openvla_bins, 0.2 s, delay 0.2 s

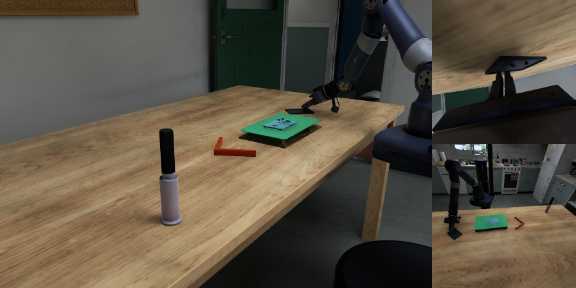R 410 -174 1697, -58 37 73, -70 24 -68, 6. Base. Camera 417, -1 -95 -33

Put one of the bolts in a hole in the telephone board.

122 113 107 121 115 114 8 128 128 128
